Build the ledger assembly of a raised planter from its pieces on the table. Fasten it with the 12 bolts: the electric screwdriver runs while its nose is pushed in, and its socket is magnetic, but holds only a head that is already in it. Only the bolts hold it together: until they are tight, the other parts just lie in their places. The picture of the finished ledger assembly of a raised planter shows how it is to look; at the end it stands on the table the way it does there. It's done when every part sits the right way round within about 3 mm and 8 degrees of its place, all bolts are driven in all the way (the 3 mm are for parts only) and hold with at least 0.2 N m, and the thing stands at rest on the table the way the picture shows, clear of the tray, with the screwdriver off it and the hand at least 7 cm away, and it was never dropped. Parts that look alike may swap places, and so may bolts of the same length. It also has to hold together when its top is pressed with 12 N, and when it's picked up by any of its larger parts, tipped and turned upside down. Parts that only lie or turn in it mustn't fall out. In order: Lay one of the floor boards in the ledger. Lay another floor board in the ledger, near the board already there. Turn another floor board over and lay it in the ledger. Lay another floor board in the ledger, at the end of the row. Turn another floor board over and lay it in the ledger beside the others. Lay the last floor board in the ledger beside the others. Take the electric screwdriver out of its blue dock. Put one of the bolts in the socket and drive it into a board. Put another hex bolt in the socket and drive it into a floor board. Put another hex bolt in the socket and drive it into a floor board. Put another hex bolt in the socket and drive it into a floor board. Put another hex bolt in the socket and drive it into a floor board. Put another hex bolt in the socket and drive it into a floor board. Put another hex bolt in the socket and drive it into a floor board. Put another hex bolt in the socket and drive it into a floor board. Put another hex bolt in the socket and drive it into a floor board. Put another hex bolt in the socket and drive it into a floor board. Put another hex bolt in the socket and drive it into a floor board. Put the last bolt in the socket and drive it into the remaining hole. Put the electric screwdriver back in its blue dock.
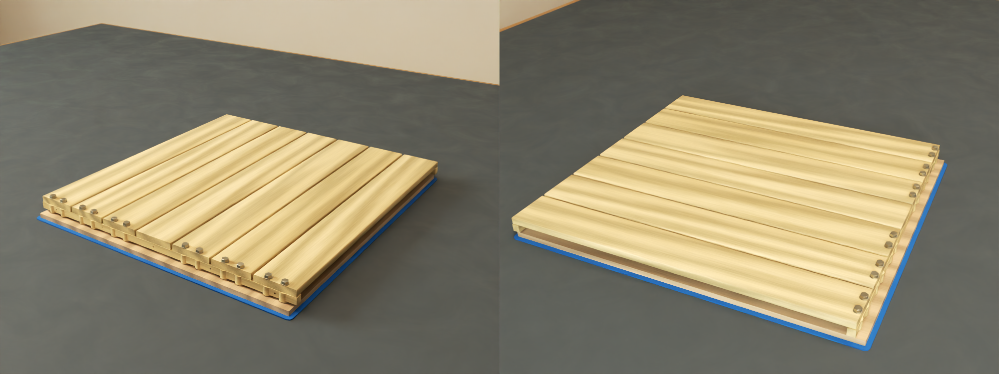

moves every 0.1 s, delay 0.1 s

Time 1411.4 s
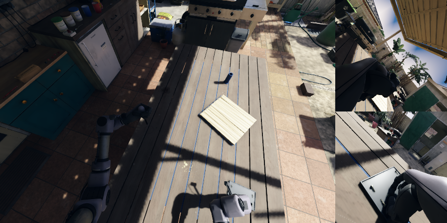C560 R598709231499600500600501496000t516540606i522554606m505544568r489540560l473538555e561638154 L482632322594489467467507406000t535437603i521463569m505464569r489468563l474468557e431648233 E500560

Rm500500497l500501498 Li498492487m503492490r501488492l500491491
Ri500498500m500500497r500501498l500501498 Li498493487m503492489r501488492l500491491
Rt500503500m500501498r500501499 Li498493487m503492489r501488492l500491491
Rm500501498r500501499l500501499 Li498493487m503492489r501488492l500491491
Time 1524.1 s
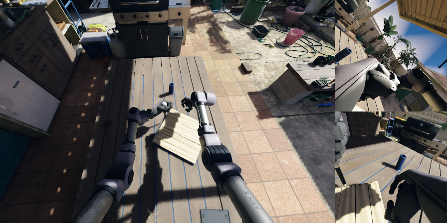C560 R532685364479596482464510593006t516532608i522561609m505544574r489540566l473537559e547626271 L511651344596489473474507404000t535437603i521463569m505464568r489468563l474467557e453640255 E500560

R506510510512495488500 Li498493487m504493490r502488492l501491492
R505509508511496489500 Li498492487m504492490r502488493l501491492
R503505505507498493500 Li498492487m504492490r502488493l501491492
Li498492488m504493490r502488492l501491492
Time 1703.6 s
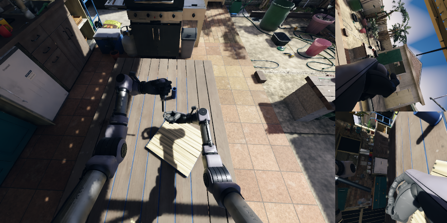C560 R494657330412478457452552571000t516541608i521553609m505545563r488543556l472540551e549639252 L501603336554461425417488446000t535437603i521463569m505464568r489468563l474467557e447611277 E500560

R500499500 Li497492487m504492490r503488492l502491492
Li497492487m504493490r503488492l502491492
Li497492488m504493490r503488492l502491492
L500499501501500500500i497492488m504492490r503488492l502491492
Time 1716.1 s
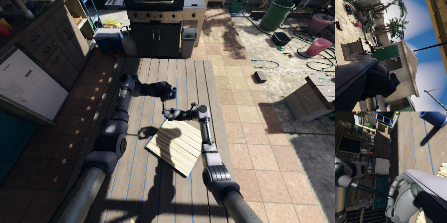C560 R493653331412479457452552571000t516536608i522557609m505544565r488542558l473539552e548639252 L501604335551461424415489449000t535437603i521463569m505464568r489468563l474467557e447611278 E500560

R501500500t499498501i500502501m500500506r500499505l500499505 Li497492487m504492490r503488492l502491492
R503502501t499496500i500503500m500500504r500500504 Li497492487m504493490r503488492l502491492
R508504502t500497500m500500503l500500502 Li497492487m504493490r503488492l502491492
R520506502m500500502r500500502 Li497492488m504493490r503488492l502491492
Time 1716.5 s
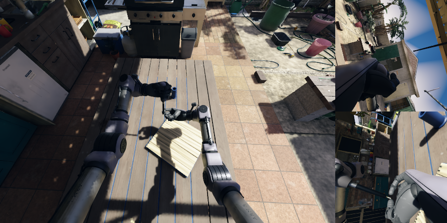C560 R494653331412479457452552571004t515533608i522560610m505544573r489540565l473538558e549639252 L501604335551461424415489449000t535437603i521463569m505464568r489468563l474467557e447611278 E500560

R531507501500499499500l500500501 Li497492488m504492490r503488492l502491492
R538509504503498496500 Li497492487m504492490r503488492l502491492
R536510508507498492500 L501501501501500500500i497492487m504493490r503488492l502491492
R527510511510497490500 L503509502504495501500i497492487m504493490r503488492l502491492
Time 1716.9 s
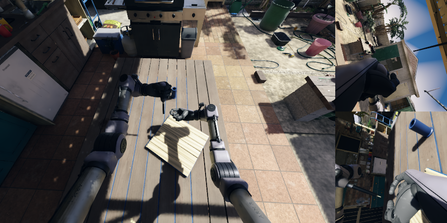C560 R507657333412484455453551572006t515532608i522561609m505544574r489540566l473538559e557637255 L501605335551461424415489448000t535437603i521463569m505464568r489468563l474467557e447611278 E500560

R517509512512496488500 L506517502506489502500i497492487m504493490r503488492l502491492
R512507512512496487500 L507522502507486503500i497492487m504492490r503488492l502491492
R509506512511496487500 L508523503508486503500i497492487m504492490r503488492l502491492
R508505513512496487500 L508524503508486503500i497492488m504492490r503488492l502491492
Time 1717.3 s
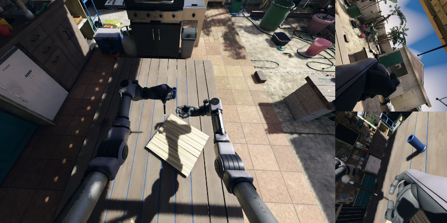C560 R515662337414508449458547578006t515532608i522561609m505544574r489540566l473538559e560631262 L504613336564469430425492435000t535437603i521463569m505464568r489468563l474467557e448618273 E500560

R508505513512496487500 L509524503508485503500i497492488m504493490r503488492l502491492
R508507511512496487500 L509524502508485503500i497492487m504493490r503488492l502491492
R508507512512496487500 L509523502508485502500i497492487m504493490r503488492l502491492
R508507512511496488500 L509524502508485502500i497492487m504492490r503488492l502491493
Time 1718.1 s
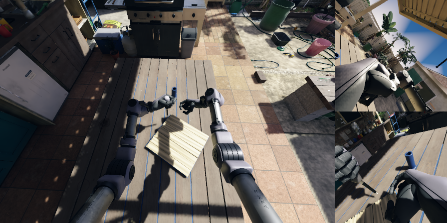C560 R523670348433556451463531587006t515532608i522561609m505544574r489540566l473538559e557622271 L513637339590488458458506409000t535437603i521463569m505464568r489468563l474467557e452634257 E500560

R508506512511496487500 L501524501i497492487m504493490r503488492l502491492
R508506513512496487500 L500514501501499501500i497492487m504493490r503488492l502491492
R507507511512496488500 Li497492487m504493490r503488492l502491492
R508508510512496488500 L500501500500500501500i497492487m504493490r503488492l502491492
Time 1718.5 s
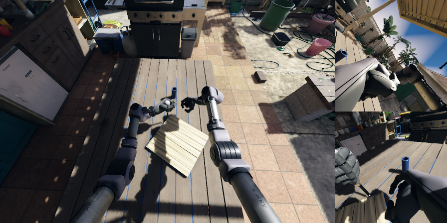C560 R527673354449576460463522590006t515532608i522561609m505544574r489540566l473538559e554620272 L513645340592489461462508408000t535437603i521463569m505464568r489468563l474467557e452634257 E500560

R508508511512496487500 L500500500i497492487m504493490r503488492l502491492
R507507511512497487500 Li497492488m504493490r503488492l502491492
R507506510512497488500 Li497492488m504493490r503488492l502491492
R508508510512496487500 Li497492487m504493490r503488492l502491492
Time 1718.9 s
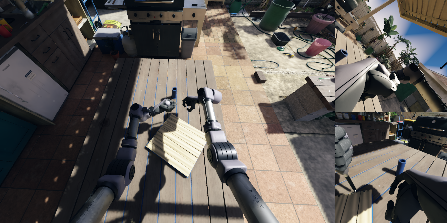C560 R531677359467590473461513591006t515532608i522561609m505544574r489540566l473538559e551621271 L513645340592489461462508408000t535437603i521463569m505464568r489468563l474467557e452634257 E500560

R508508511511496487500 Li497492487m504493490r503488492l502491492
R507508511511496488500 Li497492487m504493490r503488493l502491492
R507508510512496488500 Li497492487m504493490r503488493l502491492
R508509509512496487500 Li497492487m504493490r503488492l502491492
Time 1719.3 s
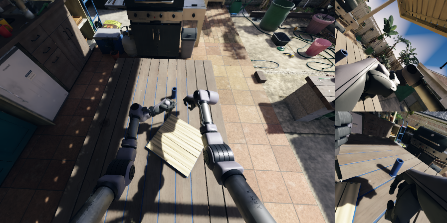C560 R536681364486598488457505590006t515532608i522561609m505544574r489540566l473538559e548622270 L513645340592489461462508408000t535437603i521463569m505464568r489467563l474467557e452635257 E500560

R506509508510497489500 Li497492487m504493490r503488492l502491492
R503505505506498493500 Li497492487m505493490r503488492l502491492
Li497492487m505493490r503488492l502491492
R501500501501500500500 Li497492487m505493490r503488492l502491492
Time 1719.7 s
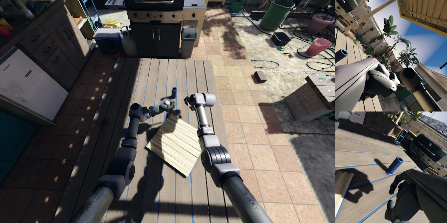C560 R538684367499600499454500589006t515532608i522561609m505544574r489540566l473538559e546624268 L513645340592489461462508408000t535437603i521463569m505464568r489468563l474467557e452634257 E500560

Li497492488m505493490r503488492l502491492
Li497492488m505493490r503488492l502491492
Li497492487m505493490r503488492l502491492
Li497492487m505493490r503488492l502491492
Li497492487m505493490r503488492l502491492
Li497492487m505493490r503488492l502491492
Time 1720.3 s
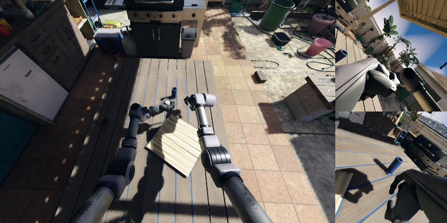C560 R539684367499600500454499589006t515532608i522561609m505544574r489540566l473538559e546624268 L513645340592489461462508408000t535437603i521463569m505464568r489468563l474467557e452634257 E500560

Li497492487m505493490r503488492l502491492
R500500500 Li497492487m505493490r503488492l502491492
Li497492488m505493490r503488492l502491492
Li497492488m505493490r503488492l502491492
Li497492487m505493490r503488492l502491492
Li497492487m505493490r503488492l502491492
Li497492487m505493490r503488492l502491492
Li497492487m505493490r503488492l502491492
Li497492487m505493490r503488492l502491492
Li497492487m505493490r503488492l502491492
Li497492488m505493490r503488493l502491492
Li497492488m505493490r503488493l502491492
Li497492487m505493490r503488492l502491492
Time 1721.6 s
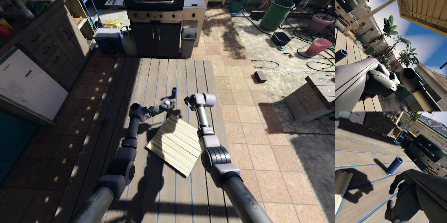C560 R539684367499600500454500589006t515532608i522561609m505544574r489540566l473538559e546625268 L513645340592489461462508408000t535437603i521463569m505464568r489467563l474467557e452634257 E500560

Li497492487m505493490r503488492l502491492
Li497492487m505493490r503488492l502491492
Li497492487m505493490r503488492l502491492
Li497492487m505493490r503488492l502491492
Li497492487m505493490r503488492l502491492
Li497492487m505493490r503488492l502491492
Li497492487m505493490r503488492l502491492
Li497492487m505493490r503488492l502491492
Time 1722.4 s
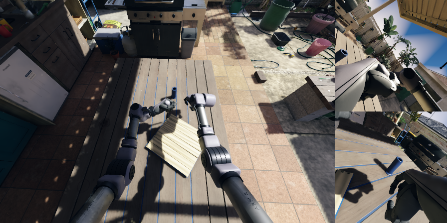C560 R539684367499600500454500589006t515532608i522561609m505544574r489540566l473538559e546625268 L513645340592489461462508408000t535437603i521463569m505464568r489468563l474467557e452634257 E500560

Li497492488m505493490r503488492l502491493
Li497492488m505493490r503488492l502491493
Li497492487m505493490r503488492l502491492
Li497492487m505493490r503488492l502491492
Li497492487m505493490r503488492l502491492
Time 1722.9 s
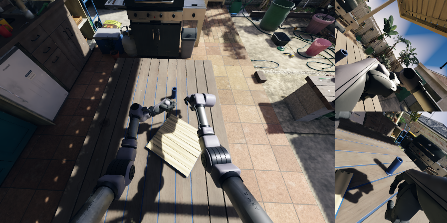C560 R539684367499600500454500589006t515532608i522561609m505544574r489540566l473538559e546625268 L513645340592489461462508408000t535437603i521463569m505464568r489468563l474467557e452634257 E500560

Li497492487m505493490r503488492l502491492
Li497492487m505493490r503488492l502491492
Li497492487m505493490r503488492l502491492
Li497492487m505493490r503488492l502491492
Li497492487m505493490r503488492l502491492
Li497492487m505493490r503488492l502491492
Li497492488m505493490r503488492l502491492
Li497492488m505493490r503488492l502491492
Li497492487m505493490r503488492l502491492
Li497492487m505493490r503488493l502491492
Li497492487m505493490r503488493l502491492
Li497492487m505493490r503488492l502491492
Li497492487m505493490r503488492l502491492
Li497492487m505493490r503488492l502491492
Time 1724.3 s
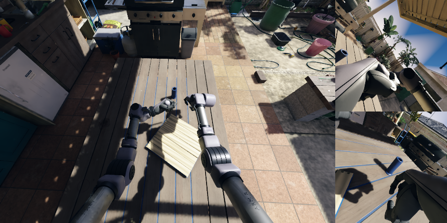C560 R539684367499600500454500589006t515532608i522561609m505544574r489540566l473538559e546625268 L513645340592489461462508408000t535437603i521463569m505464568r489468563l474467557e452634257 E500560

Li497492487m505493490r503488492l502491492
Li497492487m505493490r503488492l502491492
Li497492487m505493490r503488492l502491492
Li497492488m505493490r503488492l502491492
Li497492488m505493490r503488492l502491492
Li497492487m505493490r503488492l502491492
Li497492487m505493490r503488492l502491492
Li497492487m505493490r503488492l502491492
Li497492487m505493490r503488492l502491492
Li497492487m505493490r503488492l502491492
Li497492488m505493490r503488492l502491493
Li497492488m505493490r503488492l502491493
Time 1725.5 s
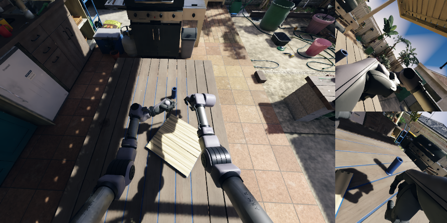C560 R539684367499600500454500589006t515532608i522561609m505544574r489540566l473538559e546625268 L513645340592489461462508408000t535437603i521463569m505464568r489467563l474467557e452634257 E500560

Li497492487m505493490r503488493l502491492
Li497492487m505493490r503488492l502491492
Li497492487m505493490r503488492l502491492
Li497492487m505493490r503488492l502491492
Li497492487m505493490r503488492l502491492
Li497492487m505493490r503488492l502491492
L499503501i497492487m505493490r503488492l502491492
L498506501i497492487m505493490r503488492l502491492
L498506501i497492487m505493490r503488492l502491492
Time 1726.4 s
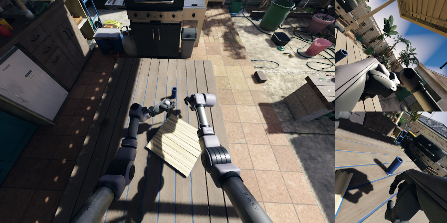C560 R539684367499600500454500589006t515532608i522561609m505544574r489540566l473538559e546625268 L513646340592489461462508408000t535437603i521463569m505464568r489468563l474467557e452634258 E500560

L499504501i497492487m505493490r503488492l502491492
L500502501i497492487m505493490r503488492l502491492
Li497492488m505493490r503488492l502491492
Li497492488m505493490r503488492l502491492
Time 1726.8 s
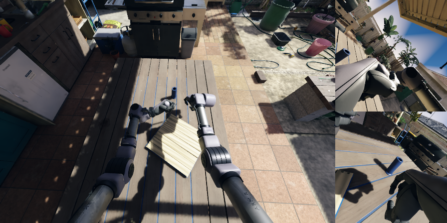C560 R539684367499600500454500589006t515532608i522561609m505544574r489540566l473538559e546625268 L513648340592489461462508408000t535437603i521463569m505464568r489468563l474467557e452633259 E500560

Li497492487m505493490r503488492l502491492
Li497492487m505493490r503488492l502491492
Li497492487m505493490r503488493l502491492
Li497492487m505493490r503488493l502491492
Li497492487m505493490r503488492l502491492
Li497492487m505493490r503488492l502491492
Li497492487m505493490r503488492l502491492
Li497492487m505493490r503488492l502491492
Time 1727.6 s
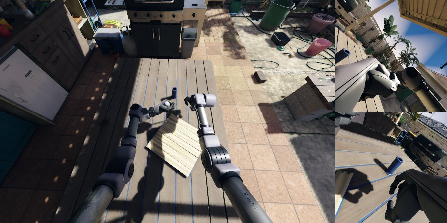C560 R539684367499600500454500589006t515532608i522561609m505544574r489540566l473538559e546625268 L513648340592489461462508408000t535437603i521463569m505464568r489468563l474467557e452633259 E500560

Li497492488m505493490r503488492l502491492
Li497492488m505493490r503488492l502491492
Li497492487m505493490r503488492l502491492
Li497492487m505493490r503488492l502491492
Li497492487m505493490r503488492l502491492
L500500500i497492487m505493490r503488492l502491493
L501500500i497492487m505493490r503488492l502491493
L502500500i497492487m505493490r503488492l502491492
Li497492487m505493490r503488492l502491492
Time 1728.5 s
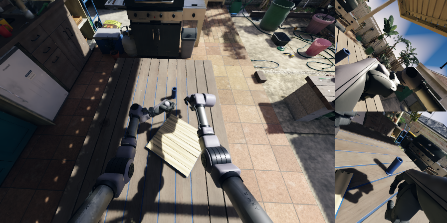C560 R538684367499600500454500589006t515532608i522561609m505544574r489540566l473538559e546625268 L513648340592489461462508408000t535437603i521463569m505464568r489468563l474467557e452633259 E500560

Li497492487m505493490r503488492l502491492
Li497492488m505493490r503488493l502491492
Li497492488m505493490r503488493l502491492
Li497492487m505493490r503488492l502491492
Li497492487m505493490r503488492l502491492
Li497492487m505493490r503488492l502491492
Li497492487m505493490r503488492l502491492
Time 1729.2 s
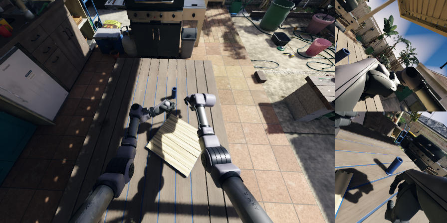C560 R539684367499600500454500589006t515532608i522561609m505544574r489540566l473538559e546625268 L513648340592489461462508408000t535437603i521463569m505464568r489468563l474467557e452633259 E500560

Li497492487m505493490r503488492l502491492
Li497492487m505493490r503488492l502491492
Li497492487m505493490r503488492l502491492
Li497492487m505493490r503488492l502491492
Li497492488m505493490r503488492l502491492
Li497492488m505493490r503488492l502491492
Li497492487m505493490r503488492l502491492
Li497492487m505493490r503488492l502491492
Li497492487m505493490r503488492l502491492
Li497492487m505493490r503488493l502491493
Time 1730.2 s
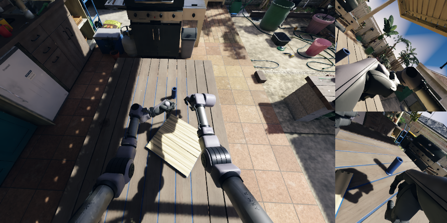C560 R539684367499600500454500589006t515532608i522561609m505544574r489540566l473538559e546625268 L513648340592489461462508408000t535437603i521463569m505464568r489468563l474467557e452633259 E500560

L500500500i497492487m505493490r503488493l502491493
L499500499i497492487m505493490r503488492l502491492
Li497492487m505493490r503488492l502491492
Li497492487m505493490r503488492l502491492
Li497492487m505493490r503488492l502491492
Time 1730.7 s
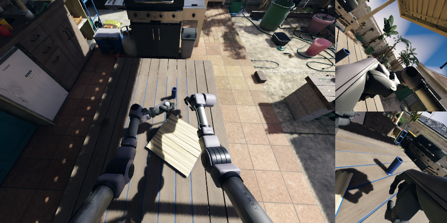C560 R538684367499600500454500589006t515532608i522561609m505544574r489540566l473538559e546625268 L513648340592489461462508408000t535437603i521463569m505464568r489468563l474467557e452634258 E500560

Li497492487m505493490r503488492l502491492
Li497492487m505493490r503488492l502491492
Li497492488m505493490r503488492l502491492
Li497492488m505493490r503488492l502491492
Li497492487m505493490r503488492l502491492
Li497492487m505493490r503488492l502491492
Li497492487m505493490r503488492l502491492
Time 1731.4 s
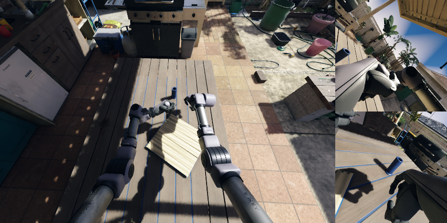C560 R539684367499600500454500589006t515532608i522561609m505544574r489540566l473538559e546625268 L513648340592489461462508408000t535437603i521463569m505464568r489468563l474467557e452634258 E500560

Li497492487m505493490r503488492l502491492
Li497492487m505493490r503488492l502491492
Li497492488m505493490r503488492l502491492
Li497492488m505493490r503488492l502491492
Li497492487m505493490r503488492l502491492
Li497492487m505493490r503488493l502491492
Li497492487m505493490r503488493l502491492
L501499501i497492487m505493490r503488492l502491492
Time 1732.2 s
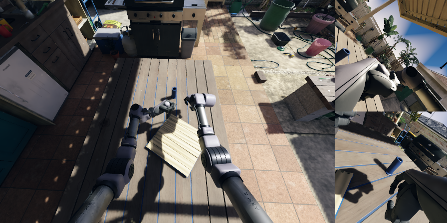C560 R539684367499600500454500589006t515532608i522561609m505544574r489540566l473538559e546625268 L513648340592489461462508408000t535437603i521463569m505464568r489467563l474467557e452634258 E500560

Li497492487m505493490r503488492l502491492
Li497492487m505493490r503488492l502491492
Li497492487m505493490r503488492l502491493
Li497492487m505493490r503488492l502491493
Li497492488m505493490r503488492l502491492
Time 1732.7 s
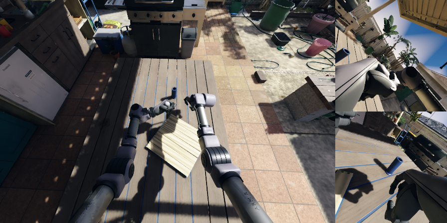C560 R538684367499600500454500589006t515532608i522561609m505544574r489540566l473538559e546625268 L513648340592489461462508408000t535437603i521463569m505464568r489468563l474467557e452633259 E500560

Li497492487m505493490r503488492l502491492
Li497492487m505493490r503488492l502491492
Li497492487m505493490r503488492l502491492
Li497492487m505493490r503488492l502491492
Li497492487m505493490r503488492l502491492
Li497492488m505493490r503488492l502491492
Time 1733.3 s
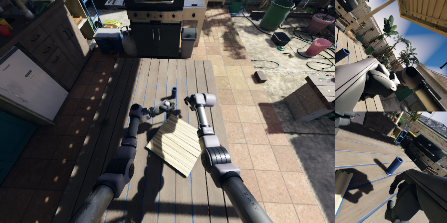C560 R539684367499600500454500589006t515532608i522561609m505544574r489540566l473538559e546625268 L513648340592489461462508408000t535437603i521463569m505464568r489468563l474467557e452633259 E500560

Li497492488m505493490r503488492l502491492
Li497492487m505493490r503488492l502491492
Li497492487m505493490r503488492l502491492
Li497492487m505493490r503488493l502491492
Li497492487m505493490r503488493l502491493
Li497492487m505493490r503488492l502491493
R500501500 L500500500i497492487m505493490r503488492l502491492
R500503500 L500502500i497492487m505493490r503488492l502491492e500502500
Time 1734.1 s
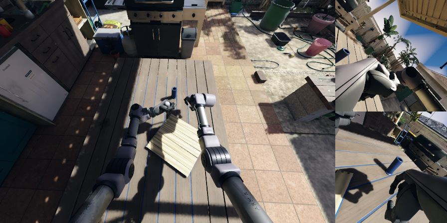C560 R539684367499600500454500589006t515532608i522561609m505544574r489540566l473538559e546625268 L513648340592489461462508408000t535437603i521463569m505464568r489467563l474467557e452633259 E500560

R500505500e500506500 L500505501i497492487m505493490r503488492l502491492e500505501
R500507500e500508500 L500507501i497492487m505493490r503488492l502491492e500508501
R500499500e500498500 L500499499i497492487m505493490r503488492l502491492e500499500
Li497492487m505493490r503488492l502491492
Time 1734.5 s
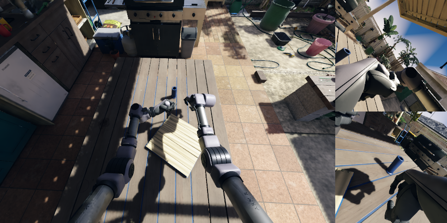C559 R538685369499600500454499589006t515532608i522561609m505544574r489540566l473538559e545626269 L513649342591489460461508408000t535437603i521463569m505464568r489468563l474467557e451634261 E500560

Li497492487m505493490r503488492l502491492
Li497492488m505493490r503488492l502491492
Li497492488m505493490r503488492l502491492
Li497492487m505493490r503488492l502491492
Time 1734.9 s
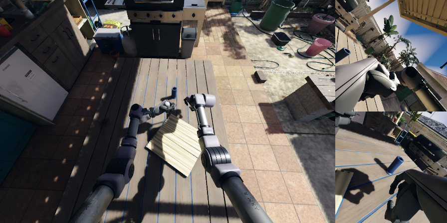C560 R538685367499600500454500589006t515532608i522561609m505544574r489540566l473538559e546625268 L513649340592489461462508408000t535437603i521463569m505464568r489468563l474467557e452633259 E500560

Li497492487m505493490r503488492l502491492
Li497492487m505493490r503488492l502491492
Li497492487m505493490r503488492l502491492
Li497492487m505493490r503488493l502491492
Li497492488m505493490r503488493l502491492
Li497492488m505493490r503488492l502491492
Li497492487m505493490r503488492l502491492
Li497492487m505493490r503488492l502491493
Li497492487m505493490r503488492l502491493
Li497492487m505493490r503488492l502491492
Li497492487m505493490r503488492l502491492
Li497492487m505493490r503488492l502491492
L500500501i497492487m505493490r503488492l502491492
Li497492487m505493490r503488492l502491492
L499501501i497492487m505493490r503488492l502491492
L498501502i497492488m505493490r503488492l502491492
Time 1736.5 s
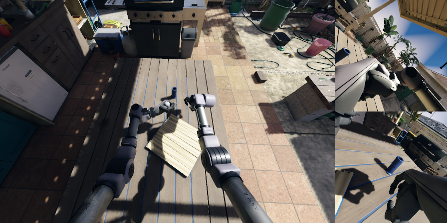C560 R538685367499600500454500589006t515532608i522561609m505544574r489540566l473538559e546625268 L513649340592489461462508408000t535437603i521463569m505464568r489468563l474467557e452633259 E500560

Li497492488m505493490r503488492l502491492
L500500501i497492487m505493490r503488492l502491492
L501500501i497492487m505493490r503488492l502491492
L502500500i497492487m505493490r503488493l502491492
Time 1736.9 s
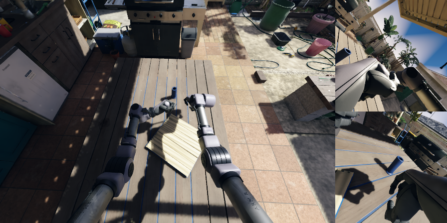C560 R538685367499600500454500589006t515532608i522561609m505544574r489540566l473538559e546625268 L513649340592489461462508408000t535437603i521463569m505464568r489468563l474467557e451633260 E500560

Li497492487m505493490r503488493l502491493
L501501499i497492487m505493490r503488493l502491493
Li497492487m505493490r503488492l502491493
L500500499i497492487m505493490r503488492l502491492
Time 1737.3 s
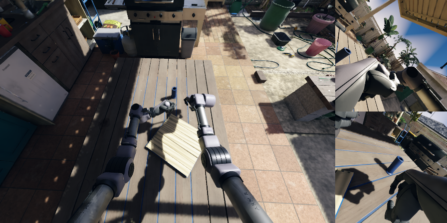C560 R538685367499600500454500589006t515532608i522561609m505544574r489540566l473538559e546625268 L513649340592489461462507408000t535437603i521463569m505464568r489467563l474467557e452633260 E500560

L500500499i497492487m505493490r503488492l502491492
L499501500i497492487m505493490r503488492l502491492
L499501501i497492487m505493490r503488492l502491492
L500500501i497492487m505493490r503488492l502491492
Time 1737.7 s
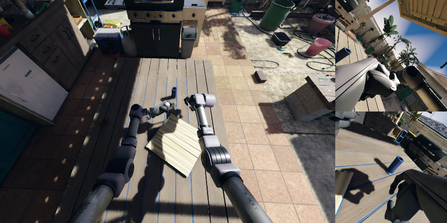C560 R539685367499600500454500589006t515532608i522561609m505544574r489540566l473538559e546625268 L513650340592489461462508408000t535437603i521463569m505464568r489468563l474467557e452633259 E500560

Li497492487m505493490r503488492l502491492
Li497492487m505493490r503488492l502491492
Li497492487m505493490r503488492l502491492
Li497492488m505493490r503488492l502491492
Li497492488m505493490r503488492l502491492
Li497492487m505493490r503488492l502491492
Li497492487m505493490r503488492l502491492
Li497492487m505493490r503488492l502491492
Li497492487m505493490r503488492l502491492
R500501500 L500501500i497492488m505493490r503488492l502491492
R500503500e500504500 L500503500i497492488m505493490r503488493l502491493e500504500
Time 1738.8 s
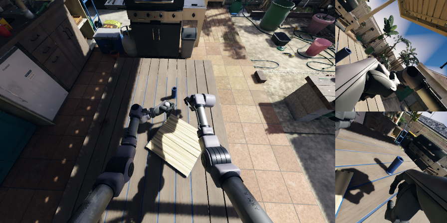C560 R538685367499600500454499589006t515532608i522561609m505544574r489540566l473538559e546625268 L513650340592489461462508408000t535437603i521463569m505464568r489468563l474467557e452633260 E500560

R500505500 L500504501i497492487m505493490r503488493l502491493e500506500
R500504500 L500504501i497492487m505493490r503488492l502491492
R500498500 L500499499i497492487m505493490r503488492l502491492e500498500
Li497492487m505493490r503488492l502491492
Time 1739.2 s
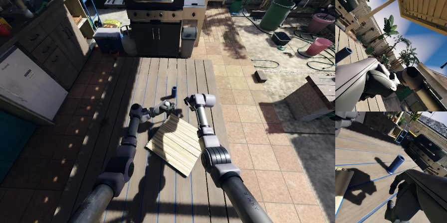C559 R538685369499600500454500589006t515532608i522561609m505544574r489540566l473538559e545625269 L513650342591490461461507408000t535437603i521463569m505464568r489467563l474467557e451633262 E500560

R500499500 Li497492487m505493490r503488492l502491492
Li497492487m505493490r503488492l502491492
Li497492487m505493490r503488492l502491492
Li497492487m505493490r503488492l502491492
Li497492487m505493490r503488492l502491492
Li497492487m505493490r503488492l502491492
Li497492487m505493490r503488492l502491492
Li497492487m505493490r503488492l502491492
Li497492487m505493490r503488492l502491492
L500502500i497492487m505493490r503488493l502491492
L500505500i497492487m505493490r503488493l502491493
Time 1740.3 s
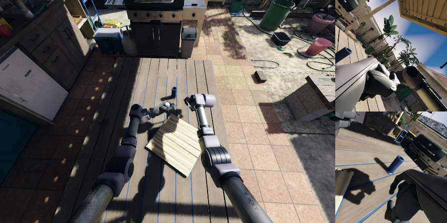C559 R538685369499600500454500589006t515532608i522561609m505544574r489540566l473538559e545625269 L513650342591489460461508408000t535437603i521463569m505464568r489468563l474467557e451633262 E500560

L500507499i497492487m505493490r503488492l502491493
L500507498i497492487m505493490r503488492l502491492
L500505498i497492487m505493490r503488492l502491492
Li497492487m505493490r503488492l502491492
